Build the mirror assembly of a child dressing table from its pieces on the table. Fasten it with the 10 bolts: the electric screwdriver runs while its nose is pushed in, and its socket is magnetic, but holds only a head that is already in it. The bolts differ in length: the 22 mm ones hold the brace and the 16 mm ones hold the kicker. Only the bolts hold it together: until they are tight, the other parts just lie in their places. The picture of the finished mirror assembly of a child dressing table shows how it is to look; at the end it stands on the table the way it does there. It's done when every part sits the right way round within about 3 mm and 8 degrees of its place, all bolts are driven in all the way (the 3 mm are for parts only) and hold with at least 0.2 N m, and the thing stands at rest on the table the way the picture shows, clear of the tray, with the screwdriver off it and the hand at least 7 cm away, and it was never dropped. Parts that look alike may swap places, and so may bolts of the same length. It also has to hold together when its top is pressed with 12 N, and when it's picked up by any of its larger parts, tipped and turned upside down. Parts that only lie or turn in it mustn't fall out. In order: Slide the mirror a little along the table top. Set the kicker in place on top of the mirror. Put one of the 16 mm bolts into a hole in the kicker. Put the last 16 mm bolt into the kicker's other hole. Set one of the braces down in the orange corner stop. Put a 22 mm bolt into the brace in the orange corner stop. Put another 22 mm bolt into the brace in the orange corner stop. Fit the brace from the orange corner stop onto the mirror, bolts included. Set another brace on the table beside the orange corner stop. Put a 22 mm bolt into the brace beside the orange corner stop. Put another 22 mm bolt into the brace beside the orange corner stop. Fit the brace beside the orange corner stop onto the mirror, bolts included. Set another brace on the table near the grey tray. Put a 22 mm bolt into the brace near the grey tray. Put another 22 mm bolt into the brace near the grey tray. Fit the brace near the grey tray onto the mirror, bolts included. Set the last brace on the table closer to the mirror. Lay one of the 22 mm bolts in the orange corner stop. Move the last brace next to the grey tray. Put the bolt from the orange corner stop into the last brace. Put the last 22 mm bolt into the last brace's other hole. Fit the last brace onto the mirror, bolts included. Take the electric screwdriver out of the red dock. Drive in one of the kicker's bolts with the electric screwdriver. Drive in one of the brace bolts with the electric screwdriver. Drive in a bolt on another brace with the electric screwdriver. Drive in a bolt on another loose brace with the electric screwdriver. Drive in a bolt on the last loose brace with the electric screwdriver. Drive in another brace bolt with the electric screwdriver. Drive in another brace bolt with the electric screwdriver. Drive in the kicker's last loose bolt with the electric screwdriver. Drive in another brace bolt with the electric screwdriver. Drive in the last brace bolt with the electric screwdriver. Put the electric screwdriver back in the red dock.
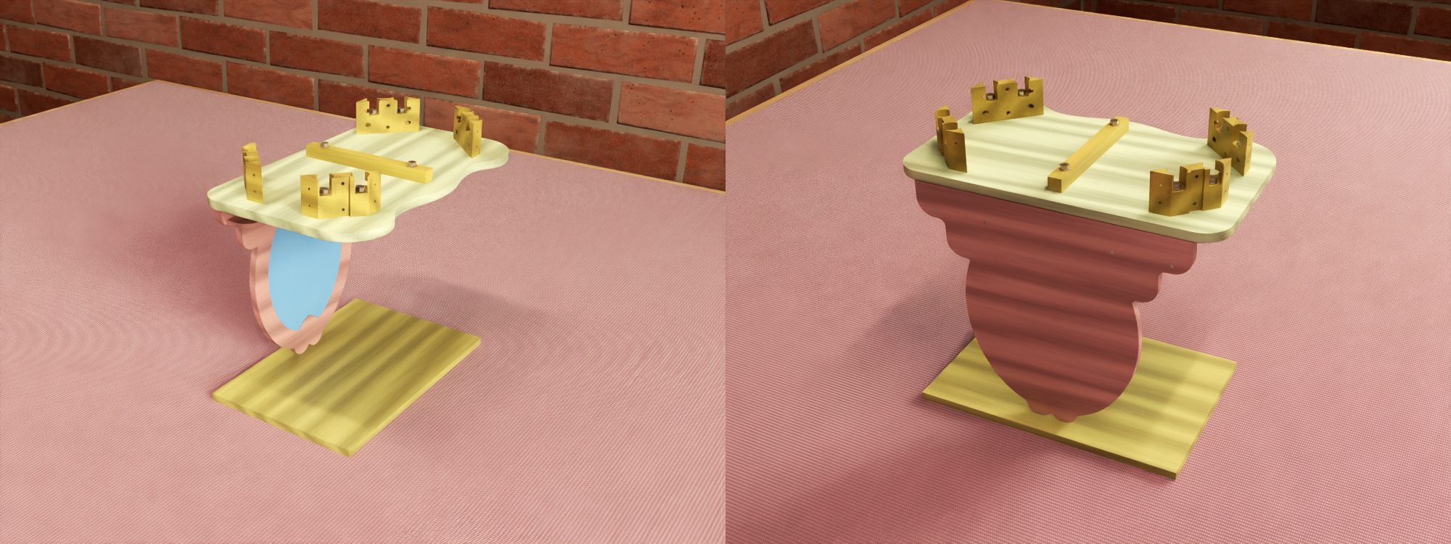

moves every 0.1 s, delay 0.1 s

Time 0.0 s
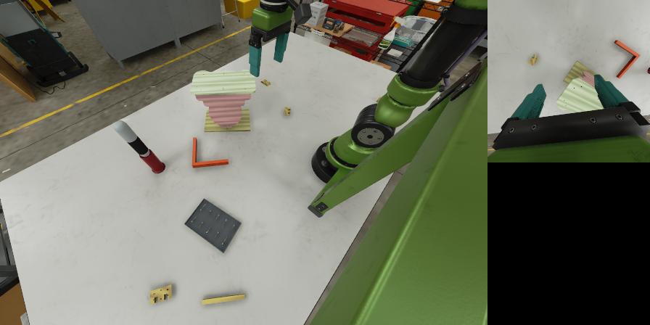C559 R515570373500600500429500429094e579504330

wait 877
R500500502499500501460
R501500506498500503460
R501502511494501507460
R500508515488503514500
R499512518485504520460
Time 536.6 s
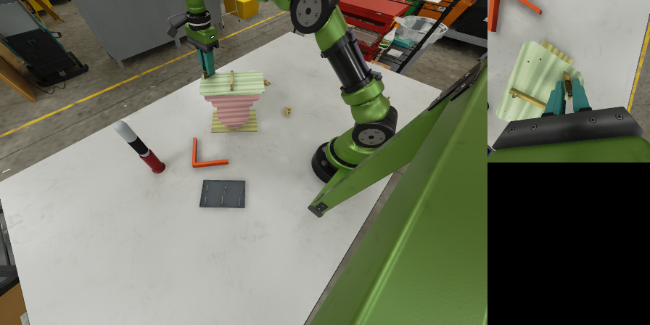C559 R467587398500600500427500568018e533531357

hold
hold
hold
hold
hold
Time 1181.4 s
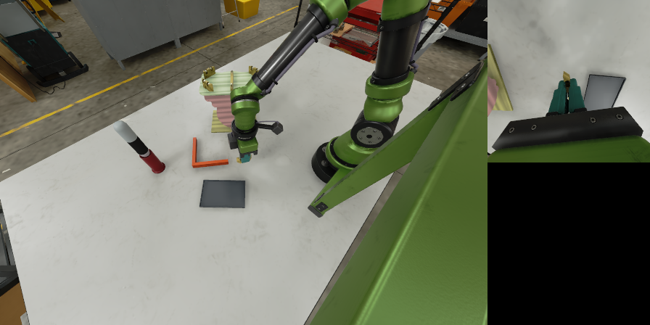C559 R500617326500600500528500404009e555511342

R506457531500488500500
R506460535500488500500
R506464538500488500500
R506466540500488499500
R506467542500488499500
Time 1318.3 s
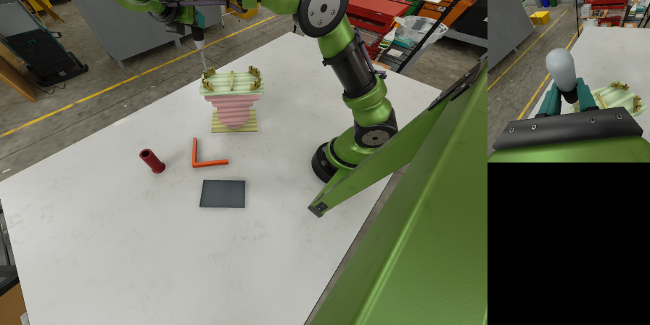C559 R465550397522550584597500474032e530528343

hold
hold
hold
hold
hold
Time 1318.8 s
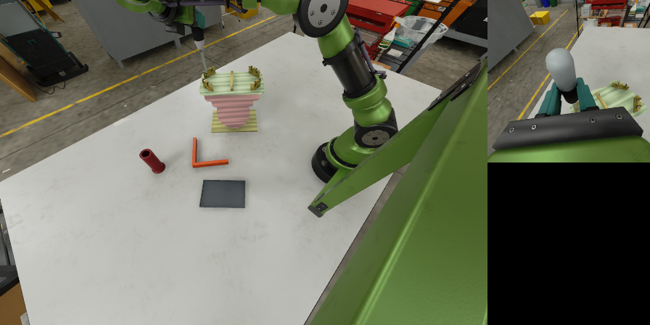C559 R465550397522550584597500474032e530528343

hold
R500505499
R501507499
R501506498
R501506498
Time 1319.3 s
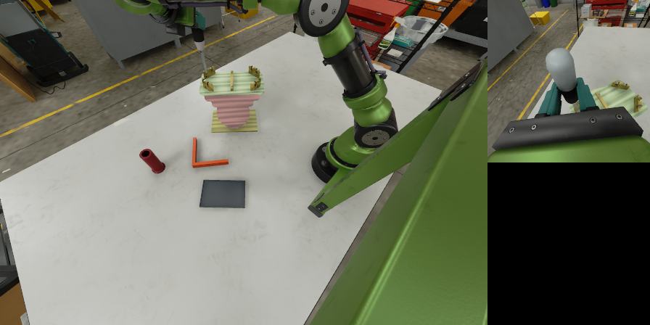C559 R465551396522549584597501474032e530528343

hold
hold
R501505498
hold
hold
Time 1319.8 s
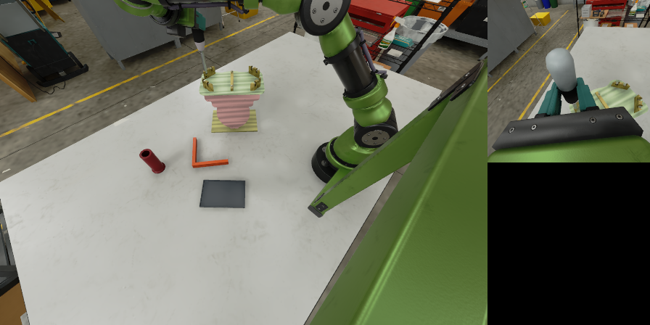C559 R465551396522549585597501474032e530527343

R500505498
hold
hold
R501506498
hold
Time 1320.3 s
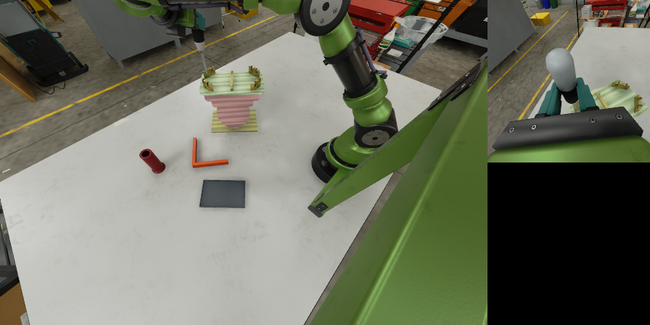C559 R465551396522549585597501474032e530527343

hold
hold
hold
hold
R501506498
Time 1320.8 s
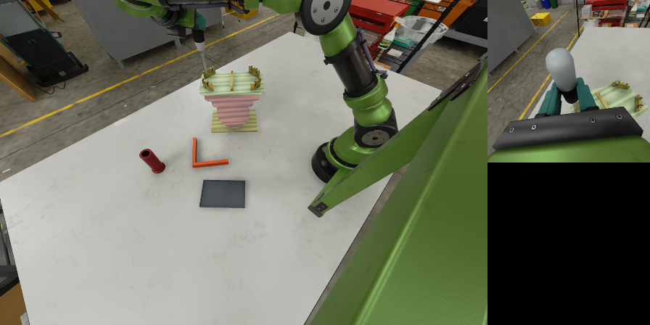C559 R465551396522549585597501474032e530527343

hold
hold
hold
hold
hold
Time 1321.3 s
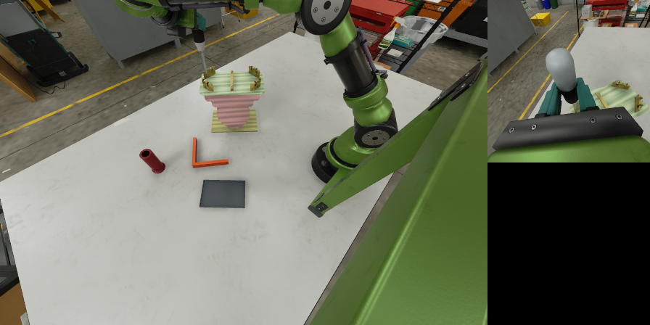C559 R465551396522549585597502474032e530527343

R500507498
hold
hold
hold
hold
hold
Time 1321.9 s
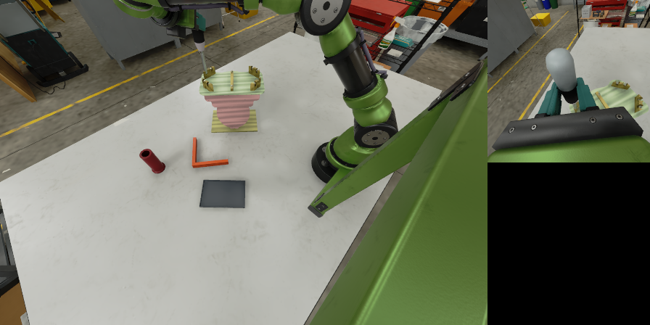C559 R465551396522548585597501474032e530527343

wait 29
R502505498498500500500
R506502496502500504500
R510499493505500508500
R511499491507500509500
R511501491508500509500
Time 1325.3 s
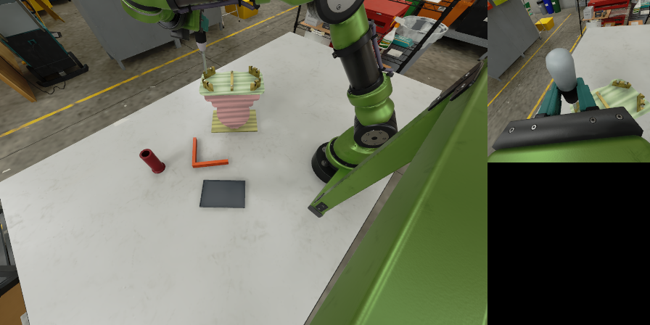C559 R468551394518545588596510475032e535523342

R509502492507501508500
R507502494505501506500
R504501496503501504500
R501500499
R499499501500500500500
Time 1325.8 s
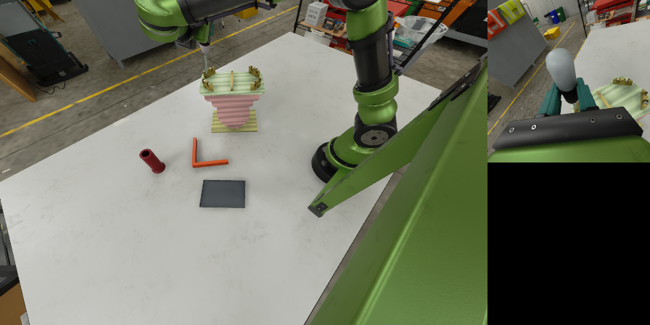C559 R472551391514538591595522476032e540518341

R498498502498500499500
R497498503497500498500
R496498503497500498500
R496497503498500498500
R496497503498500498500
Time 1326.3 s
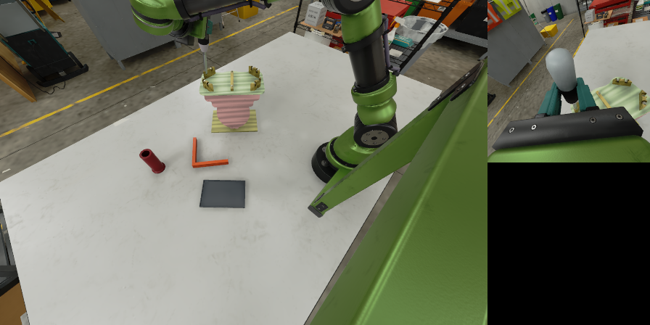C559 R470551392516541590595517475032e539520341

R496497503498499498500
R497497503
R497498503499500499500
R496498504499500499500
R497498503499500498500
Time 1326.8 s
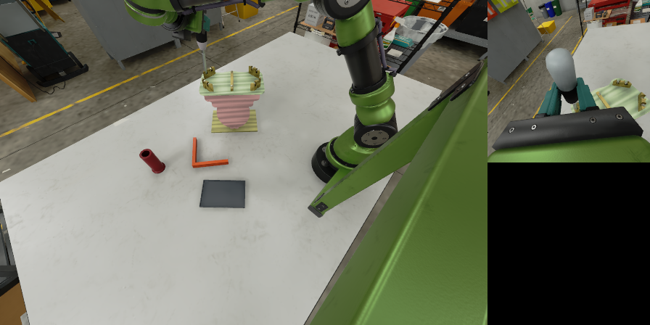C559 R468550393517544588596513475032e536521342

R497498503499500498500
R497498503498500498500
R497497503498500498500
hold
hold
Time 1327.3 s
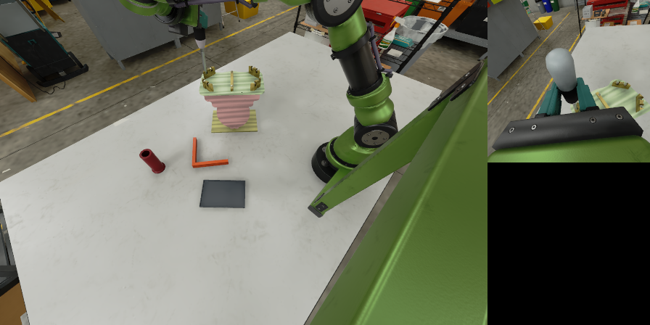C559 R467549395519547586596507474032e534524342

hold
hold
hold
hold
hold
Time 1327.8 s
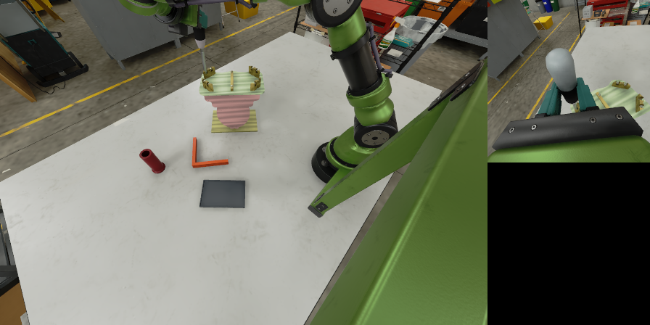C559 R467549395519547586596507474032e533524342

hold
hold
hold
hold
hold
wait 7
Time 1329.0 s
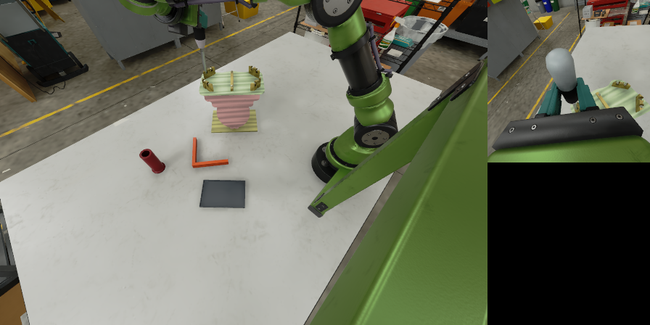C559 R467549395519547586596508474032e533524342

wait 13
R500495500
R501490499500498499500
R503486495500492499500
R504485490500486498500e527480503
R505486484499479498500
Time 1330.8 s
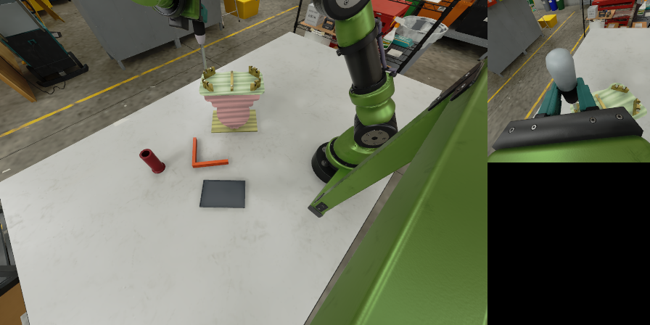C559 R468545394513547587598506482032e536521341

R506490479498475497500
R508494474499473497500
R508498473499473497500
R506504477499477498500
R504508483499482498500
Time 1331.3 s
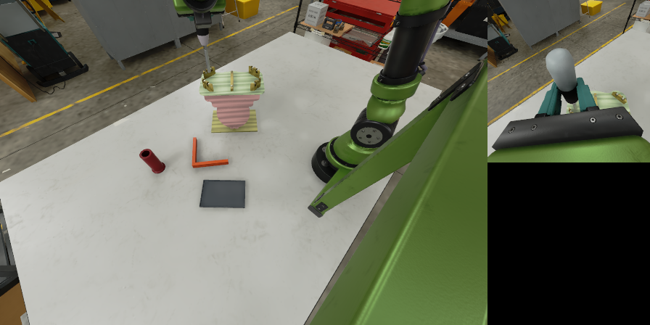C559 R471542382474549583596501529032e561508338

R502509491499488499500
R500508496
R500505499500499500500
hold
hold
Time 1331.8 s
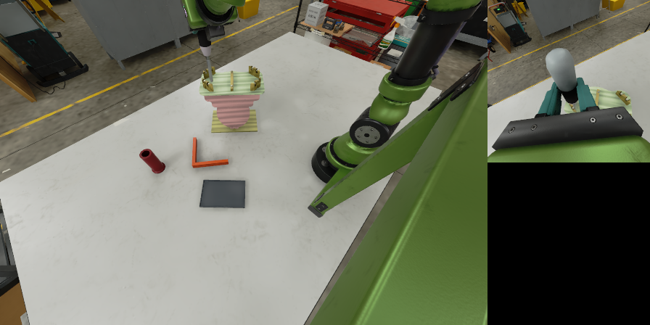C559 R472546378463550578591500542032e570505334

hold
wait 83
R499500500
R495501500
R490502499
R492502499
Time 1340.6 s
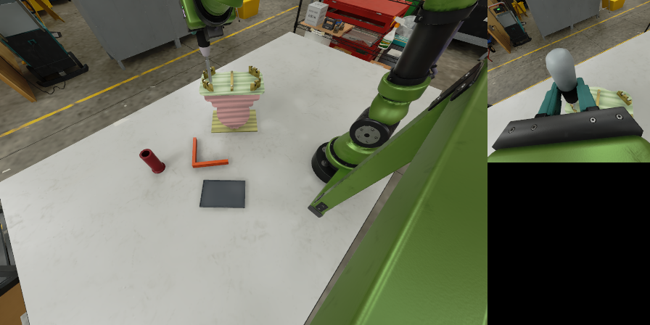C559 R471547378464550578591500542032e569505334

R497503499
R500501500500499500500
R500500500
hold
hold
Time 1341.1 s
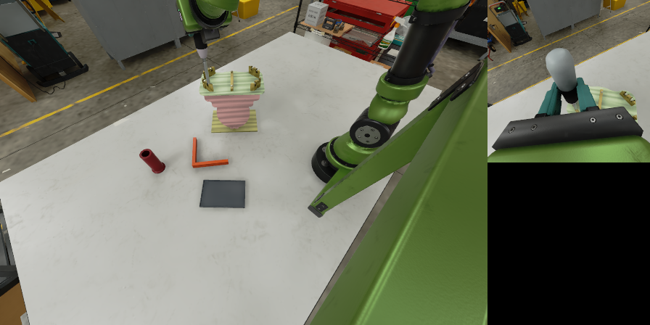C559 R469548378463551578590500543032e567506336

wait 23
R500501501
R500502501
R500502501
hold
hold
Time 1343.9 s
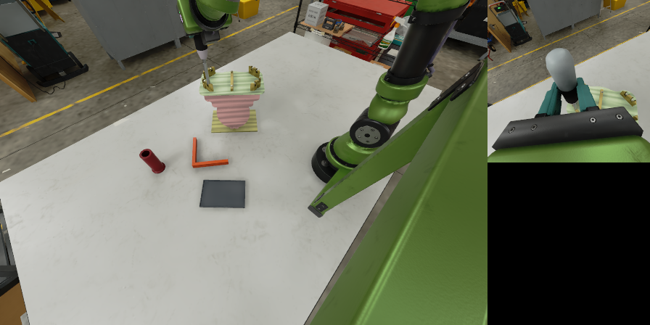C559 R469548378463550578590500543032e567506336

hold
hold
hold
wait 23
R500501499
R500502499
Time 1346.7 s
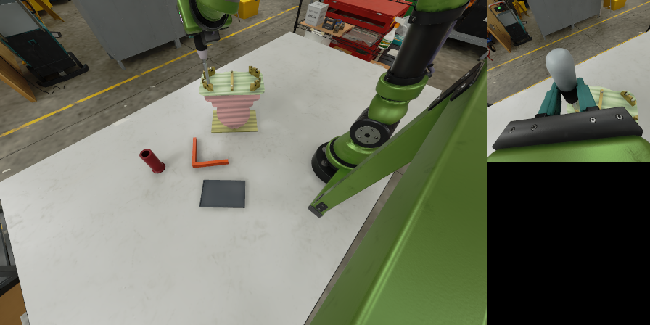C559 R469549378463550578590500543032e567506336

R500504499
R500504499
R500505499
R501506500
hold
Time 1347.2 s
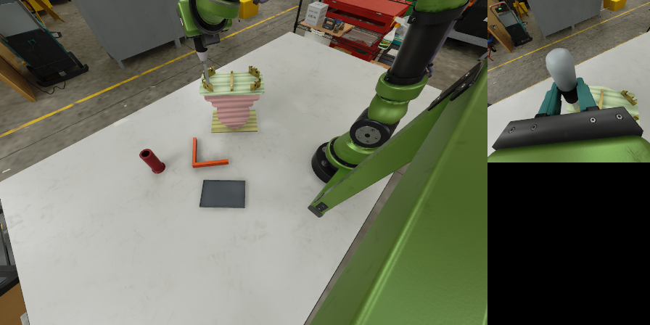C559 R469549378463550578590500543032e567506336

R501505500
R500505500
hold
hold
hold
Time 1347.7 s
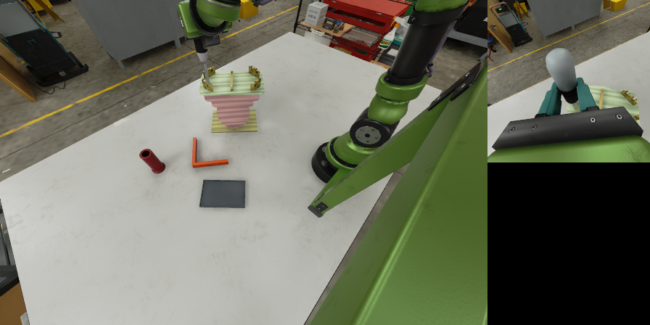C559 R469550377463549578590500543032e567506336

hold
hold
hold
hold
hold
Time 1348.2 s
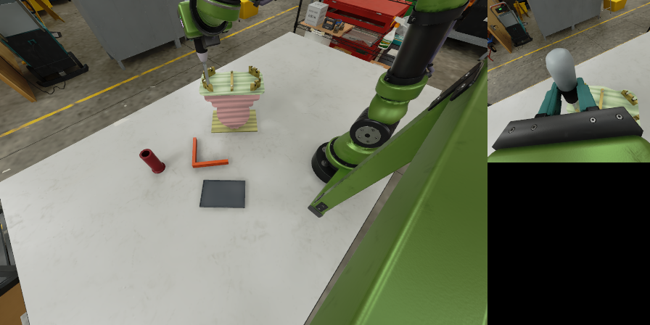C559 R469550377463550578590500543032e567506336

hold
hold
hold
hold
hold
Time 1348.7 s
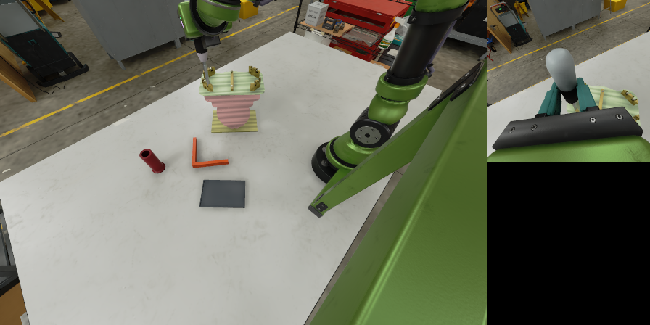C559 R469550377463550578590500543032e567506336

hold
hold
hold
hold
hold
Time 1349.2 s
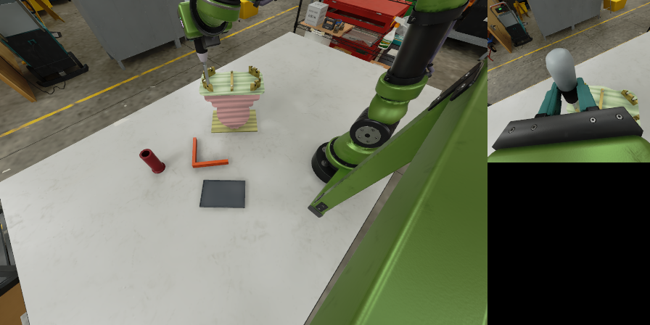C559 R469550377463550578590500543032e567506336

hold
hold
hold
hold
hold
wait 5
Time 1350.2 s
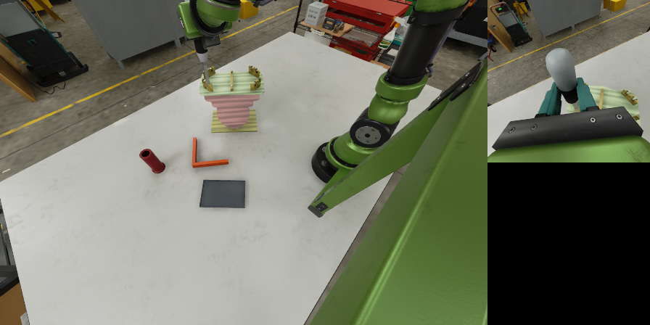C559 R469550377463550578590500543032e567506336

hold
R501504500
R501506500
R501507501
R502507501
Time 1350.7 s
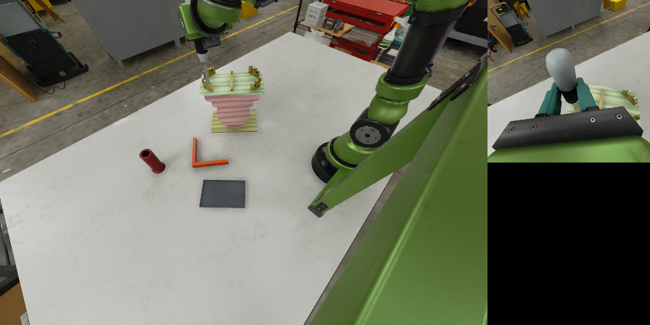C559 R469550377462549578590500543032e567506336

hold
R502506502
R502506502
R503507502
hold
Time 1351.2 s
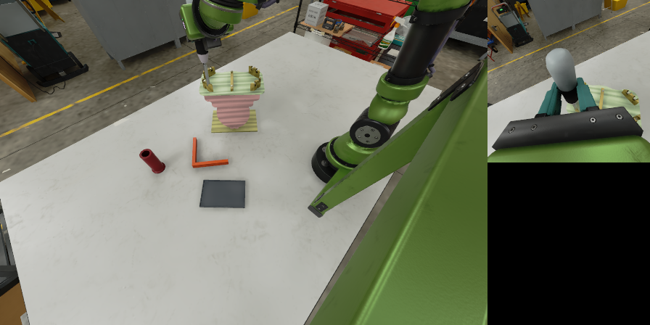C559 R469551378462549578590501543032e567506335

R503506502
R503506502
R503507502
hold
hold
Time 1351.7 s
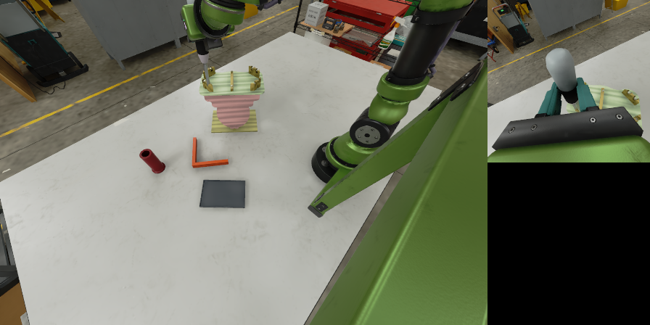C559 R470551378461549578590502544032e568506335

hold
hold
R503507502
hold
hold
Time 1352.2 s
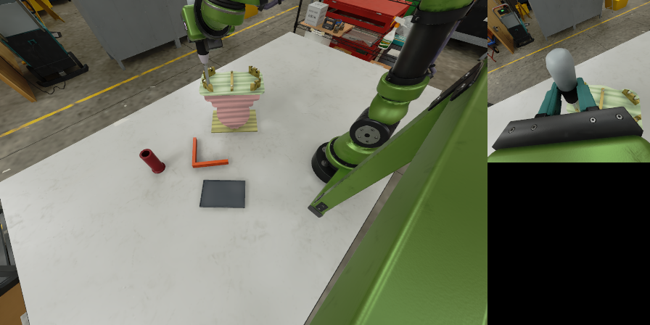C559 R470551378461549578590502544032e568506335

R502507502
hold
hold
hold
hold
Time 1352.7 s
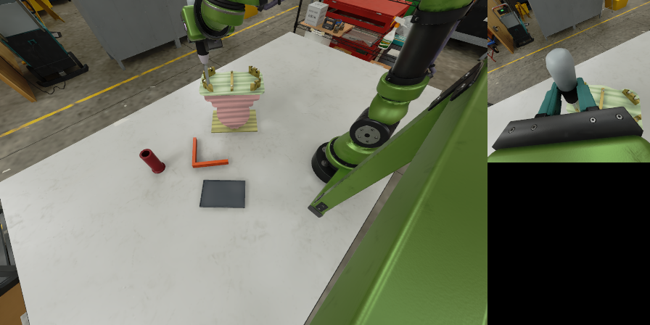C559 R470551378461549578590502543032e568506335

R503507502
hold
hold
hold
hold
